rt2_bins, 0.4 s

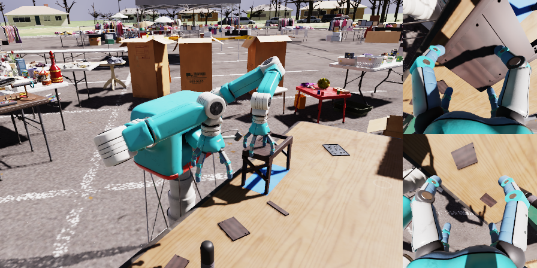R 384 -288 278, -1 0 -100, 0 -100 0, 124, tips 0 -69 123, 69 0 123, 0 69 123, -69 0 123. L 378 86 200, 0 1 -100, 2 100 1, 110, tips 0 61 123, 62 0 123, 0 -62 123, -62 0 123. Base. Camera 825 -938 722, -55 75 -38, 81 58 -2

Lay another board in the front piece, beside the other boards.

0 128 128 128 128 128 128 5 128 128 128 128 128 128 128 128 128 128 128 128 129 128 137 128 128 128 16 128 132 128 131 128 128 128 124 128 124 128 128 128 128 128
